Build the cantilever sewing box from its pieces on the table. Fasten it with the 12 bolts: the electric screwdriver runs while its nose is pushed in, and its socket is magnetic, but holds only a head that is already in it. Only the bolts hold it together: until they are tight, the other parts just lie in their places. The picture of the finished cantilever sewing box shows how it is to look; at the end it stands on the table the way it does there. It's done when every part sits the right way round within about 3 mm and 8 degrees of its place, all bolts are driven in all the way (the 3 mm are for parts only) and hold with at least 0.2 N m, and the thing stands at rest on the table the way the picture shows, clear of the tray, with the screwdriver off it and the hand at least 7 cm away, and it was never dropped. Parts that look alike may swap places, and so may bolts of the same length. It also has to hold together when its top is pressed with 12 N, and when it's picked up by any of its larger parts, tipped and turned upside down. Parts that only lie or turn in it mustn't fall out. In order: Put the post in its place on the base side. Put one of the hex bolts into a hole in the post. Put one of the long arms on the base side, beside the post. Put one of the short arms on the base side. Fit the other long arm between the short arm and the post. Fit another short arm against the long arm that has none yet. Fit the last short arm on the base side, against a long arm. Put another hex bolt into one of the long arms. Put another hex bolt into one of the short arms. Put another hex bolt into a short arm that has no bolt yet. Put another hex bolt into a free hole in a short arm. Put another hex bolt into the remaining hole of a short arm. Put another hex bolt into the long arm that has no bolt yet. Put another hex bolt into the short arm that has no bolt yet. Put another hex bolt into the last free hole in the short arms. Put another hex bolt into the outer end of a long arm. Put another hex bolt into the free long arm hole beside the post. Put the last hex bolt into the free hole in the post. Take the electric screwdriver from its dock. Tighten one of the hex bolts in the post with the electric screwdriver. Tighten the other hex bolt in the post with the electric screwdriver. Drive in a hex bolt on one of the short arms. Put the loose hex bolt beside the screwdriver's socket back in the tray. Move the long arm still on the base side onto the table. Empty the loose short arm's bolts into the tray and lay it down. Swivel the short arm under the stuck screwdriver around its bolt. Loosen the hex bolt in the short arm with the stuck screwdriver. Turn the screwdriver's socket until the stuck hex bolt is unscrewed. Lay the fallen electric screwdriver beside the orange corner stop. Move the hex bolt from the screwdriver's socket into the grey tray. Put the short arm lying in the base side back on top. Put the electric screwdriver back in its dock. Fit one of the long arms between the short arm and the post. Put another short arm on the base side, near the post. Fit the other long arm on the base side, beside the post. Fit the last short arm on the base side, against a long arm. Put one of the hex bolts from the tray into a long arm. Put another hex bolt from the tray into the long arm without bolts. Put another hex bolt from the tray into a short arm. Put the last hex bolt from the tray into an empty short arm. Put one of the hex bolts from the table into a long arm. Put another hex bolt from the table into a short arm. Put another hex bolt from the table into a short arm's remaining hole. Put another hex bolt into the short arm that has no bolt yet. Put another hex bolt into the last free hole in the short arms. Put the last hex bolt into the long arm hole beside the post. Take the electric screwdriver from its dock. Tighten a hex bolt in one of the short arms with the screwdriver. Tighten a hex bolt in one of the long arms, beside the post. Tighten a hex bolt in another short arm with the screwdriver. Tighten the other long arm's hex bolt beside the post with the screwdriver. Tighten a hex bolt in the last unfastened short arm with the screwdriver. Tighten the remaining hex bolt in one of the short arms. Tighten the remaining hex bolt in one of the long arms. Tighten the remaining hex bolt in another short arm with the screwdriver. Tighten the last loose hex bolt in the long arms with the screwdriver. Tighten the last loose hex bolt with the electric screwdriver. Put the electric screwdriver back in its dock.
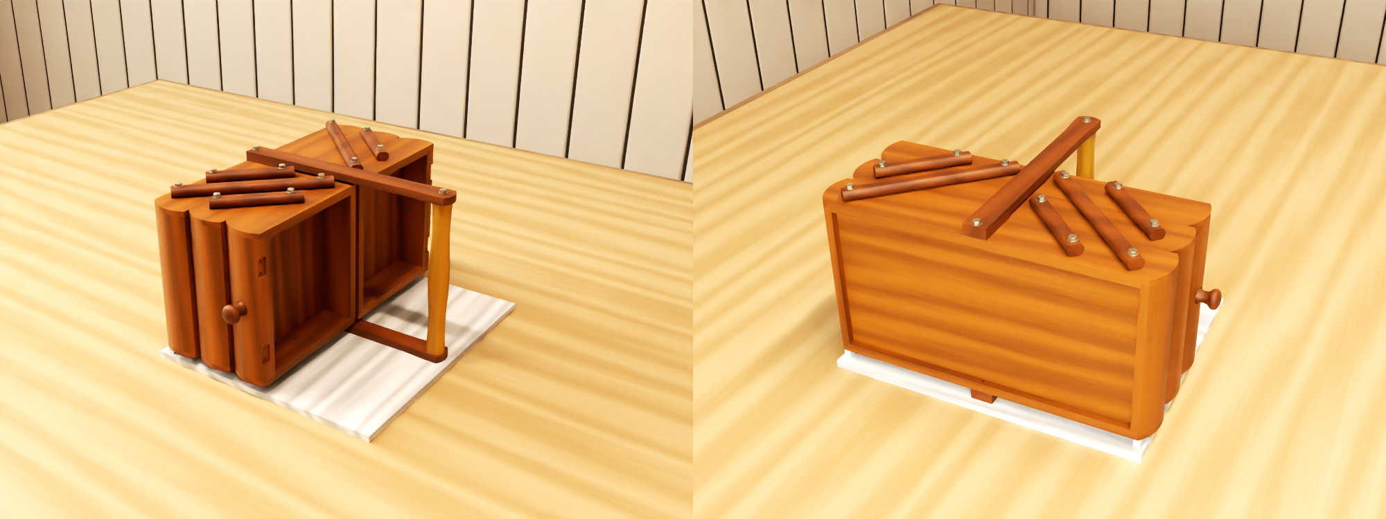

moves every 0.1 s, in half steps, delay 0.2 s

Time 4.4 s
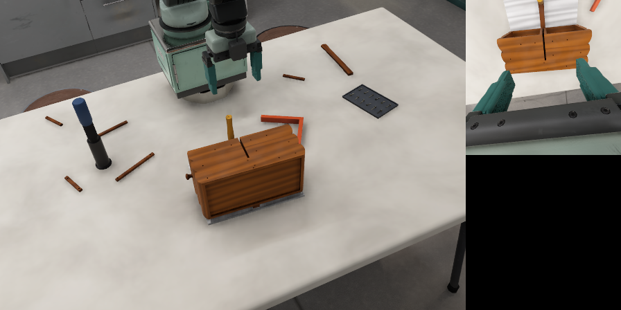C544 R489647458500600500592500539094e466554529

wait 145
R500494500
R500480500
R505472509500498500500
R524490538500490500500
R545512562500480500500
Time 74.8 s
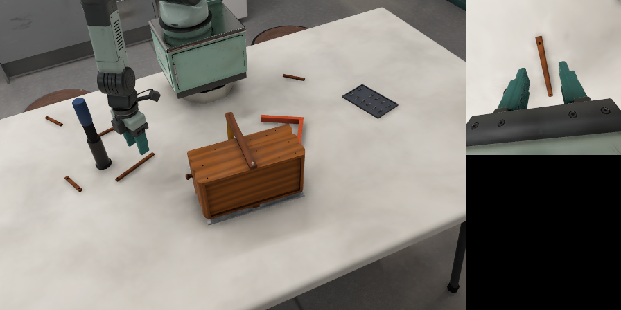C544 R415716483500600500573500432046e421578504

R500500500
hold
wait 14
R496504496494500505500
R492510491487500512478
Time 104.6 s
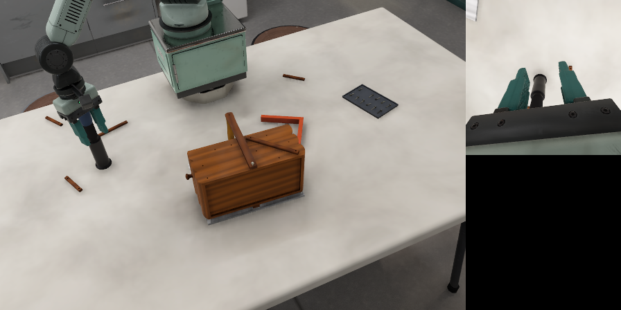C544 R393684461510599493435501424046e433572506

R415552508507504510500
R433574505507504507500
R452588504504502504500
R465592503501502504500
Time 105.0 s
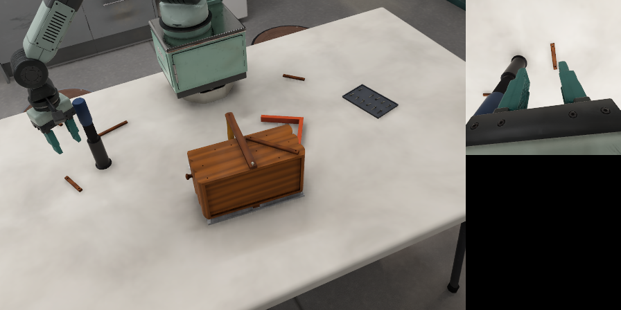C544 R374695463503600498432501426046e424583498

R474588502501502504500
R483574502
R487558504
R493538498500500503500
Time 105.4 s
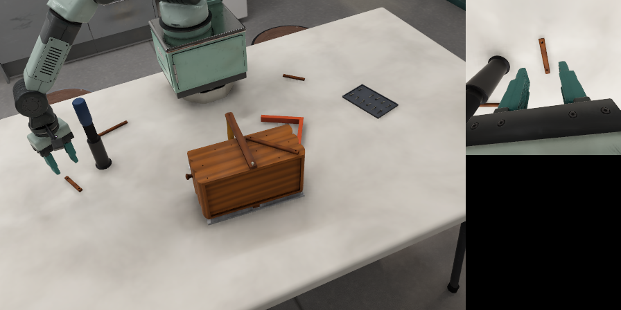C544 R368714464501600500432501427046e417597493

R497524500
R500510500
R500502500
hold
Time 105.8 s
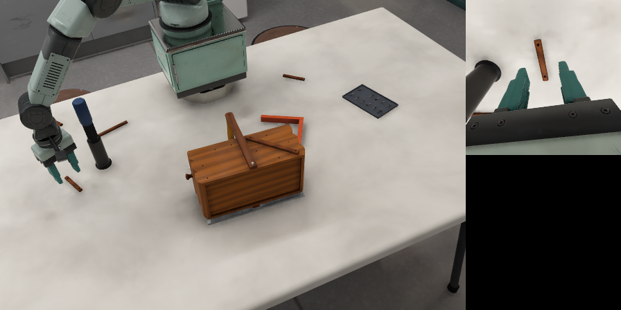C544 R367720464500600500432500427046e415602492

hold
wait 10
R499502501507500507500
R497506503516500515479
R497510506526500525500
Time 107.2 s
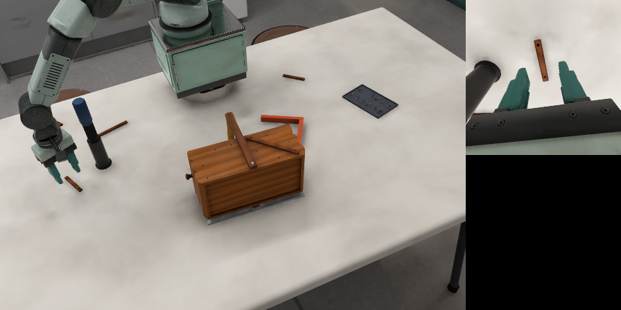C544 R367720464498600502432500427046e417602491

R494512508533500535500
R496512507533500535500
R497512506531500534500
R496516504523500525500
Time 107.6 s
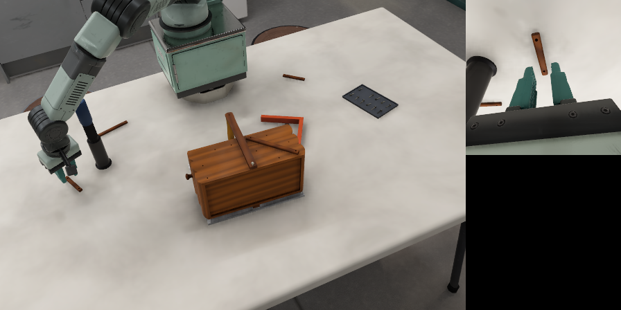C544 R366722465476594523432501427025e435614482

R499524501514500515500
R499524501507500507500
R501516501
R501510501
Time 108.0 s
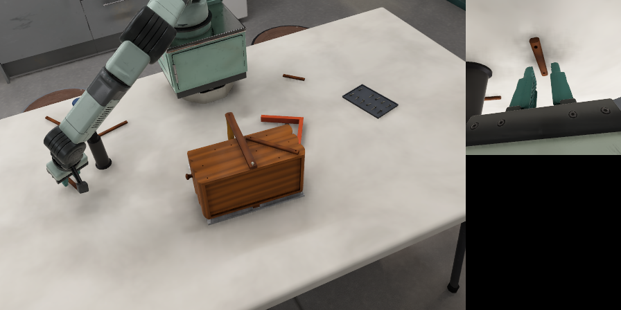C544 R365727466464587534431500427025e442626479

R501508499
hold
R500502500
hold
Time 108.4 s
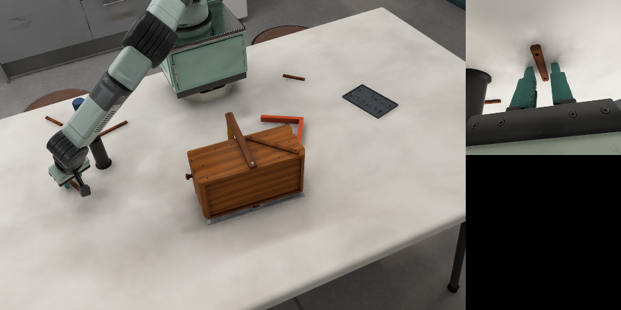C544 R365728466464587534431500427025e442628479

hold
hold
R500502500500500500494
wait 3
R501502501500500500497
hold
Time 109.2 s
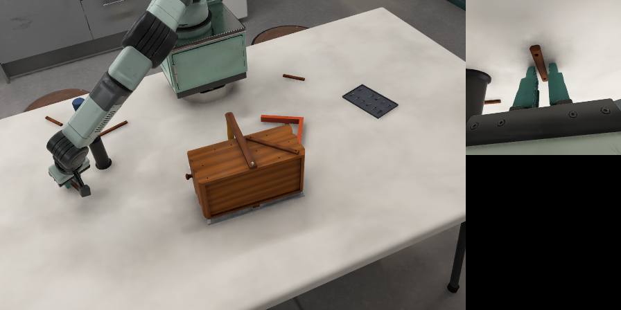C544 R365728466464587534431500427019e442628479

R500502500500500500497
hold
R499502501500500500486
hold
